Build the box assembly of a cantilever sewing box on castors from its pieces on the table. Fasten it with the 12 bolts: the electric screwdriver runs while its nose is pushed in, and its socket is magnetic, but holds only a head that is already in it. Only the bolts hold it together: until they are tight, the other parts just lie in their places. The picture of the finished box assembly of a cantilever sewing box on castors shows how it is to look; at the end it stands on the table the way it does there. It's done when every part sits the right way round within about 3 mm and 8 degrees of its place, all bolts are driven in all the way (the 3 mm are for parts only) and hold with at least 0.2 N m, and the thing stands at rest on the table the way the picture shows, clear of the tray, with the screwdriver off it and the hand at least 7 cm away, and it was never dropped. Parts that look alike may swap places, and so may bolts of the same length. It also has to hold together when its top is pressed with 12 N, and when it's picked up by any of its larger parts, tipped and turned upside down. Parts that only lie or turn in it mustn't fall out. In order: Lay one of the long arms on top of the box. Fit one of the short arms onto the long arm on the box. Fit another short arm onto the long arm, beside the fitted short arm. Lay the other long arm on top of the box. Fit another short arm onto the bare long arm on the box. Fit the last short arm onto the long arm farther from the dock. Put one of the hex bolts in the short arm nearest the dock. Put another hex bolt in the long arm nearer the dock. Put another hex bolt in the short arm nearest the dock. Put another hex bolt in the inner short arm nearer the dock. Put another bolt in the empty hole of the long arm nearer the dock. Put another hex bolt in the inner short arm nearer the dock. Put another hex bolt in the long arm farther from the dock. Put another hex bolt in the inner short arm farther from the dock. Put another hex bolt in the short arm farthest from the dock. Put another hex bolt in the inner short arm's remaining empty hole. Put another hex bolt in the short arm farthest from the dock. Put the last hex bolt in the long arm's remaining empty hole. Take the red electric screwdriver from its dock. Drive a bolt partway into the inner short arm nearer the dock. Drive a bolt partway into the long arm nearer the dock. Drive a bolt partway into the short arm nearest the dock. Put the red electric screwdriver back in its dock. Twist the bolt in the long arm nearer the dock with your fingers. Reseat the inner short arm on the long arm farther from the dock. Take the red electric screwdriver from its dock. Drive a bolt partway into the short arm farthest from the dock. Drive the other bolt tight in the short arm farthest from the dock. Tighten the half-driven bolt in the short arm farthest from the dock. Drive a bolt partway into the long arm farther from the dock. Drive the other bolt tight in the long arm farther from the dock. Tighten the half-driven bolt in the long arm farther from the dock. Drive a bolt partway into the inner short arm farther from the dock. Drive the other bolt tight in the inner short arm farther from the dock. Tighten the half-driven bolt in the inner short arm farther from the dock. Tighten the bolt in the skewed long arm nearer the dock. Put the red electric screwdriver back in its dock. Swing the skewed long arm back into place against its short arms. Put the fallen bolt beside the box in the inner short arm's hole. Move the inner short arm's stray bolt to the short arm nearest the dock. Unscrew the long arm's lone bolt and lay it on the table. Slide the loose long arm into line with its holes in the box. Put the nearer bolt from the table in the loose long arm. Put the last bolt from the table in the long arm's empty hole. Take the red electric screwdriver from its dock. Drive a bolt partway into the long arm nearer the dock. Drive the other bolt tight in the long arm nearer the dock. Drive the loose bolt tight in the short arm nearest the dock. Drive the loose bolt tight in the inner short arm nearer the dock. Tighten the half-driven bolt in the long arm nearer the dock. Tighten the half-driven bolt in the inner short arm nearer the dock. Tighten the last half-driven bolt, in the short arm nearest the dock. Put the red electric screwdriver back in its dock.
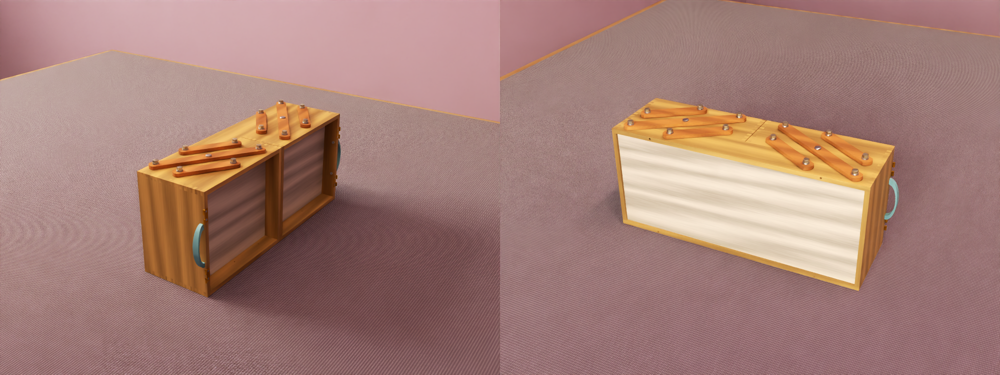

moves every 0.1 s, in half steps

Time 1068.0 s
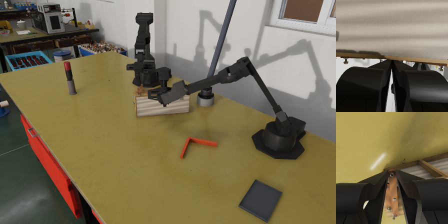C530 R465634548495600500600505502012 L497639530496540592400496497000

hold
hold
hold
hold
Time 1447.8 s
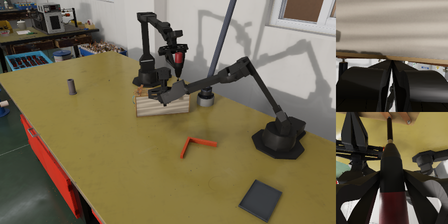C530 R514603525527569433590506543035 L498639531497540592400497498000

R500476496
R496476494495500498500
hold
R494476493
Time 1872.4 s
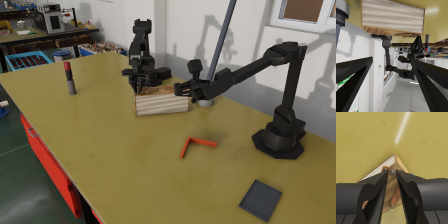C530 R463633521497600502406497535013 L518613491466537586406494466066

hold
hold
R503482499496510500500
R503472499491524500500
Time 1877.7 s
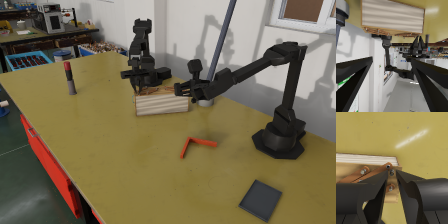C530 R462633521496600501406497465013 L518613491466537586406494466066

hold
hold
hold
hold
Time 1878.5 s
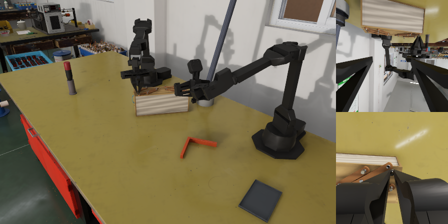C530 R462633521496600501406497465006 L518613491466537586406494466066

hold
hold
hold
hold
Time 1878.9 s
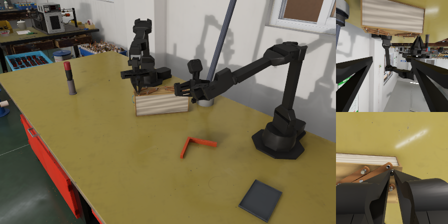C530 R462633521496600501406497465006 L518613491466537586406494466066

R505490498498484499500
R505490498498446499500
R505492498500408500500
R505492498500384500500
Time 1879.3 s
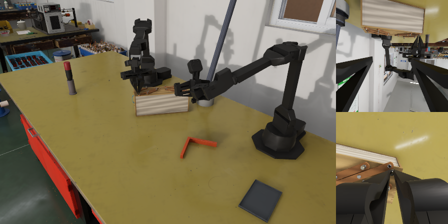C530 R462633521496600501417497444006 L518613491466537586406494466066

R505492498500376500500
R507490499502372501500
R507490499502372501500
R506490501502372501500
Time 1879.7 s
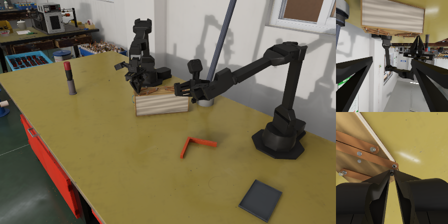C530 R462633521495600500476499403006 L518613491466537586406494466066

R507492499500372500500
R507492499500372500500
R507492499500372500500
R506490501500372500500
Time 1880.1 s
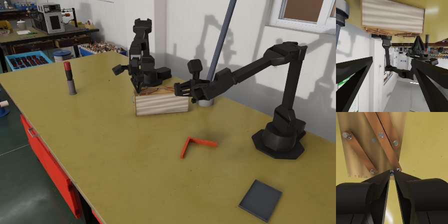C530 R462633521496600499548501412006 L518613491466537586406494466066

R506490501502372501500
R506490501502372501500
R506490501502372501500
R504490500500372500500
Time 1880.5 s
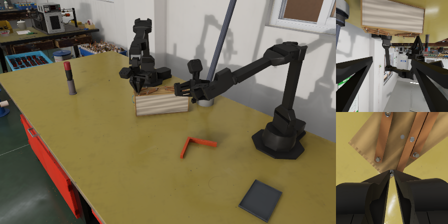C530 R462633521496600498595503468006 L518613491466537586406494466066

R504490502501372498500
R504490502501372498500
R504490502502374501500
R504490502502374501500
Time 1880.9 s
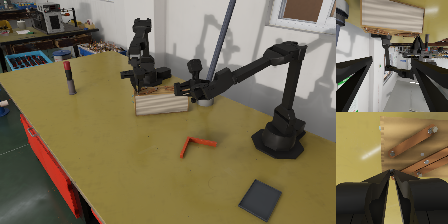C530 R463633521498600498591503541006 L518613491466537586406494466066

R504490502502374501500
R504490502502372501500
R502488501502372501500
R502488501504374500500
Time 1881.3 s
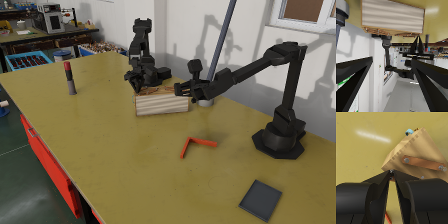C530 R463633521498600499539502592006 L518613491466537586406494466066

R502488501504374500500
R503490499504374500500
R501490498502374501500
R501490498502374501500
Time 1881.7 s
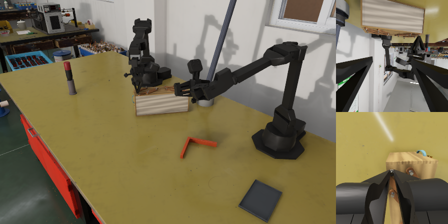C530 R463633521498600501466499594006 L518613491466537586406494466066

R501490498502372501500
R501490498502372501500
R502490496502388501500
R502490496499426502500
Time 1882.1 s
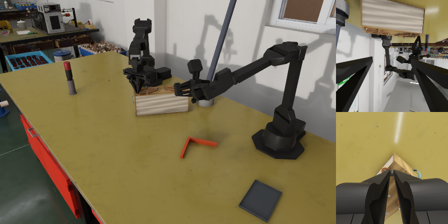C530 R463633522498600501412498548006 L518613491466537586406494466066

R502490496499464502500
hold
hold
hold
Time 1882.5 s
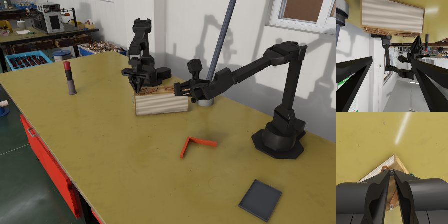C530 R463633522497600501406497535006 L518613491466537586406494466066

hold
hold
hold
hold
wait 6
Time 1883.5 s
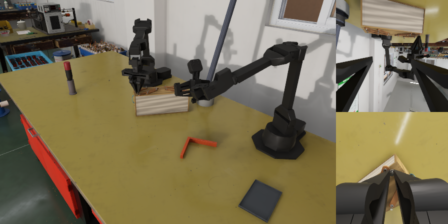C530 R463633522497600501406497535006 L518613491466537586406494466066

hold
hold
R502486496
R502480495496500500500
R501474494494500499500
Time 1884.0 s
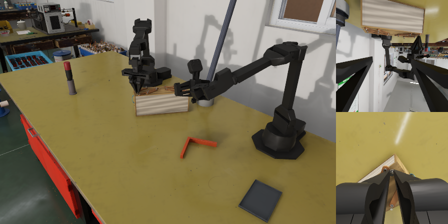C530 R462633522497600501406497535006 L518613491466537586406494466066

R501466494491500500500
R501462494489500500500
R501458492
R501456492
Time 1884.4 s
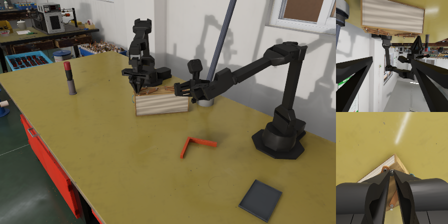C530 R462633522497600502406497535006 L518613491466537586406494466066

hold
hold
hold
hold
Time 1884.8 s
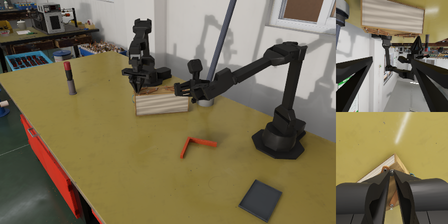C530 R463633522497600502406497535006 L518613491466537586406494466066

hold
hold
hold
hold
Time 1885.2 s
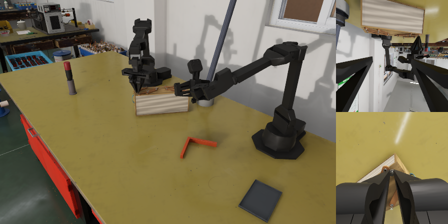C530 R463633522497600502406497535006 L518613491466537586406494466066

hold
hold
hold
hold
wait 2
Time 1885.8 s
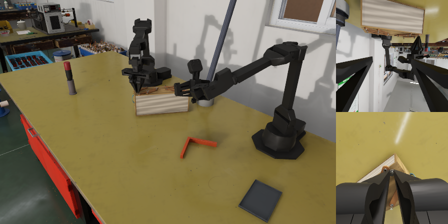C530 R463633522497600502406497535006 L518613491466537586406494466066

hold
hold
hold
hold
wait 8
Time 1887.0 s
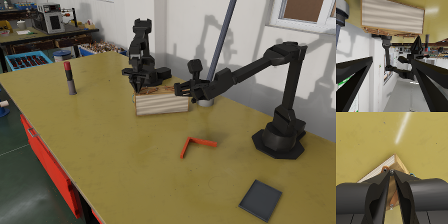C530 R463633522498600502406497535006 L518613491466537586406494466066

hold
hold
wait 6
R500468496491500500500
R499474497493500501500
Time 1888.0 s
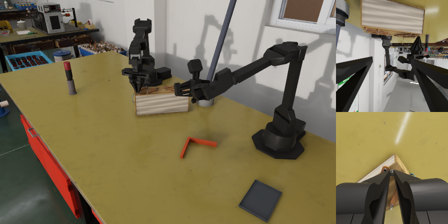C530 R463632522498600502406497535006 L518613491466537586406494466066

R501482498496500500500
R501490498
R501494498497500501500
R500496500
R500496500498500499500
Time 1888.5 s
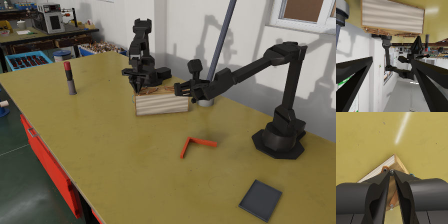C530 R462633522497600502406497535006 L518613491466537586406494466066

hold
hold
hold
hold
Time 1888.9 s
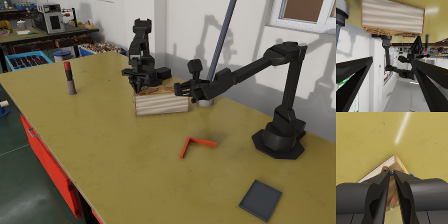C530 R462633522497600502406497535006 L518613491466537586406494466066

hold
hold
hold
hold
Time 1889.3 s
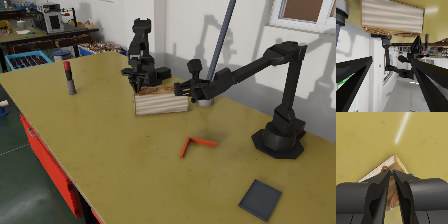C530 R462633522497600502406497535006 L518613491466537586406494466066

hold
hold
hold
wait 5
R503494499498500499515
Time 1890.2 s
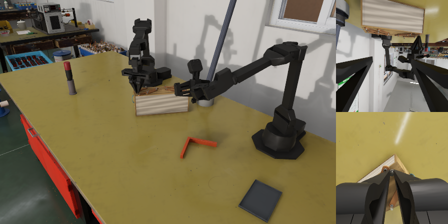C530 R462633522497600502406497535006 L518613491466537586406494466066

R503494499498500499507
R503492499
R501482498496508500500
R502468496491520500500
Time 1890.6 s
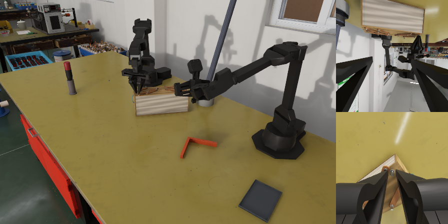C530 R462633522497600502407497536013 L518613491466537586406494466066

R502458495488542501500
R501450492486564502500
R501448492483588503500
R501450492483606503500
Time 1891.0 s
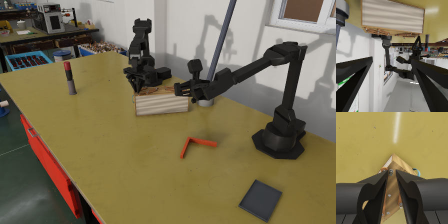C530 R462632522496600501423496564013 L518613491466537586406494466066

R503458493486616502500
R504468491487622501500
R504472491487624501500
R504478491488624501500
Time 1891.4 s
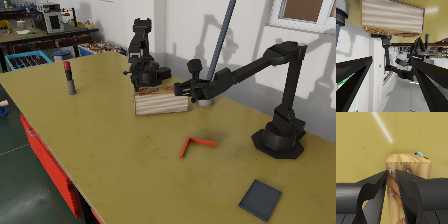C530 R462631522495600501483498599013 L518613491466537586406494466066

R504480491488624501500
R507482490489624500500
R507484490489624500500
R507484490489624500500
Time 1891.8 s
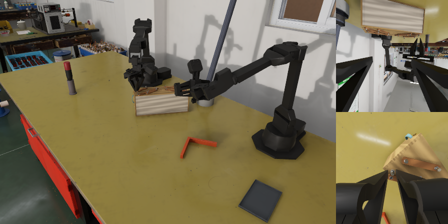C530 R462631522495600501554502584013 L518613491466537586406494466066

R506482492489624500500
R506480492487624499500
R504476495487624499500
R502472496487626499500
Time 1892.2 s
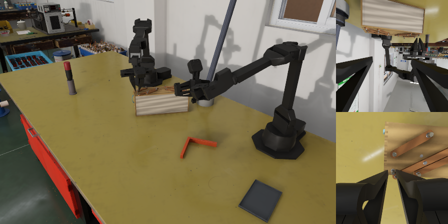C530 R462631521495600502596504526013 L518613491466537586406494466066

R501470498486626498500
R498468499486626498500
R496468498486626498500
R496468500486626498500
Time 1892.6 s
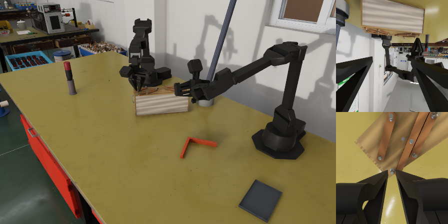C530 R462631521496600501589504455013 L518613491466537586406494466066

R493470501487626499500
R493470501487628499500
R496474500487628499500
R496476500489628500500
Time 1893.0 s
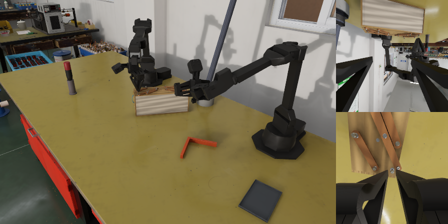C530 R462631522496600501535502406013 L518613491466537586406494466066

R498482499490626498500
R498486499492626499500
R498490499492626499500
R500494500493624501500
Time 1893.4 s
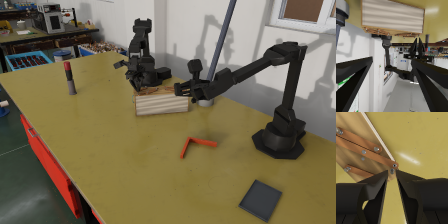C530 R462631522497600501463500407013 L518613491466537586406494466066

R501494498493618501500
R501494498495610502500
R503494499495590502500
R503496499495568502500
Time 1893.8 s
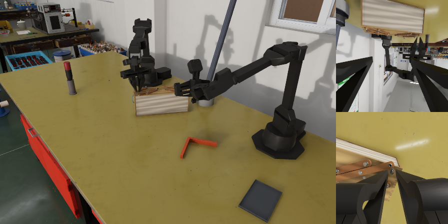C530 R462631522497600501414498449013 L518613491466537586406494466066

R503498497495542502500
R505500498
R505498498497508501500
hold
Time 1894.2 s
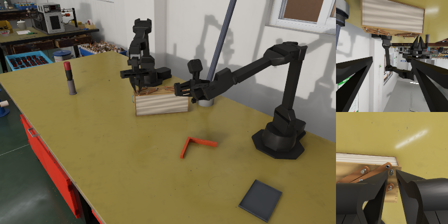C530 R462632522496600501406496465013 L518612491466537586406494466066

R505496498
hold
hold
hold
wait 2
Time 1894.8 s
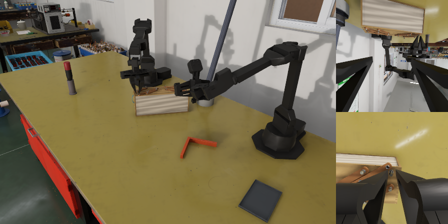C530 R462633521496600501406496466013 L518612491466537586406494466066

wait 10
R505490498498500499487
hold
hold
R503490497496500500500
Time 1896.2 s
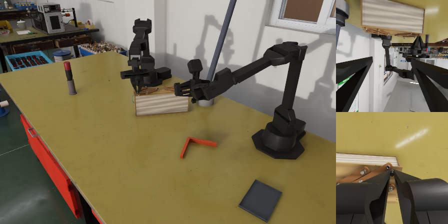C530 R462633522496600502406497466006 L518612491466537586406494466066

hold
hold
hold
hold
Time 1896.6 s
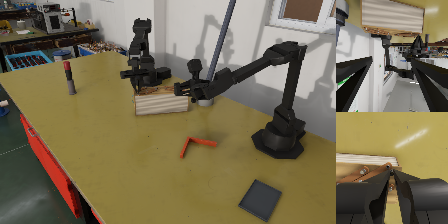C530 R462633521496600501406497466006 L518612491466537586406494466066

hold
hold
hold
hold
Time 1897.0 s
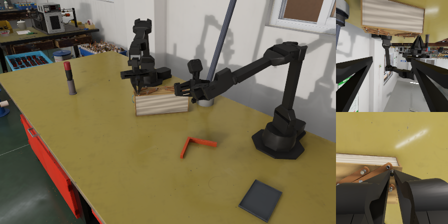C530 R462633521496600501406497466006 L518612491466537586406494466066

R504490500497488501500
R504490500498450499500
R503490499500410500500
R503490499500384500500
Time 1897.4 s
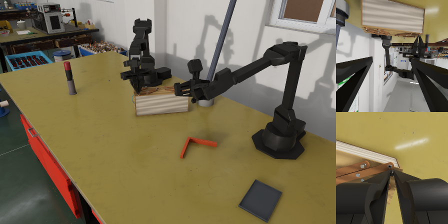C530 R462633521496600501421497438006 L518612491466537586406494466066

R504490500502376501500
R504490500501374503500
R504490500501372503500
R504490500499372502500
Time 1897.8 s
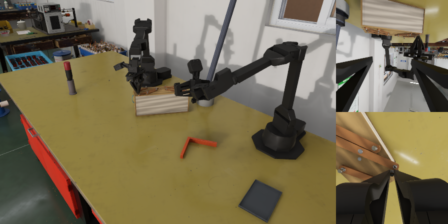C530 R462633521495600500483499401006 L518612491466537586406494466066

R504490500500372500500
R506488501500372500500
R506488501502372501500
R506488501502372501500
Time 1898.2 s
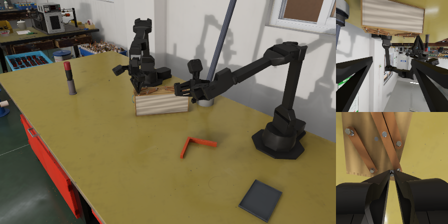C530 R462633521495600499555502416006 L518612491466537586406494466066

R504488500500372500500
R504488500500372500500
R504488500501374498500
R504488500500374500500
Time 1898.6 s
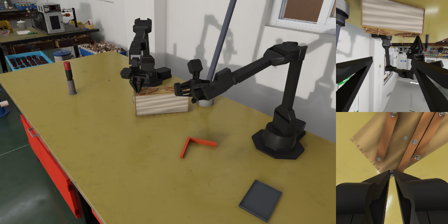C530 R462633521496600498597503476006 L518612491466537586406494466066

R504488500500374500500
R504488500500374500500
R504488502502372501500
R504488502502372501500
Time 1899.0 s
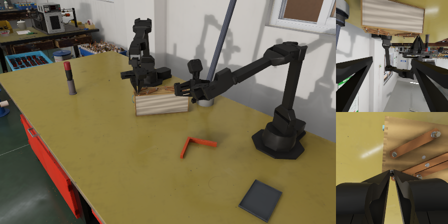C530 R462633521497600498588503548006 L518612491466537586406494466066

R504488502503372499500
R504488502503374499500
R502486501503374499500
R503488499503374499500
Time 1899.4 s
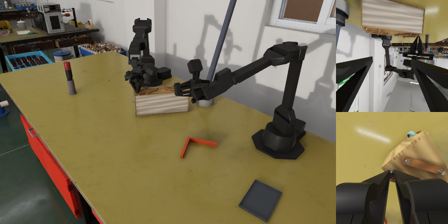C530 R462633522498600499532501595006 L518612491466537586406494466066

R501488498502372501500
R502488496502374501500
R502488496502374501500
R502488496502374501500
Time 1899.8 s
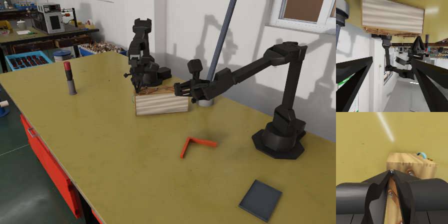C530 R462633522498600500469499595006 L518612491466537586406494466066

R502488496502372501500
R502488496502372501500
R502488496502384501500
R502488496499422502500
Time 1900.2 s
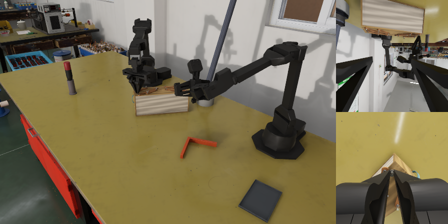C530 R462633522498600501410497544006 L518612491466537586406494466066

hold
R503488497497486501500
hold
hold
